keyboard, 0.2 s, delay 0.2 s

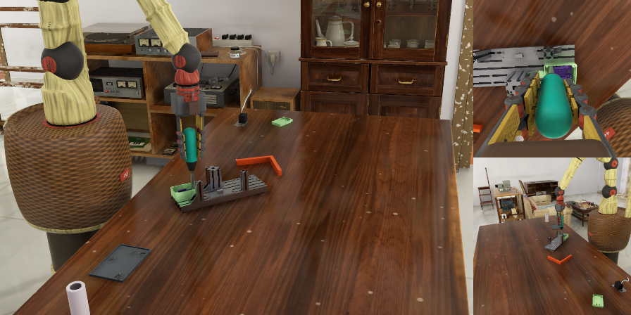R -162 635 1557, -3 100 -1, -91 -3 -41, 36. Base. Camera 809, -2 39 92, 100 4 0

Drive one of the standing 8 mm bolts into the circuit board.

> d1 r11 x36
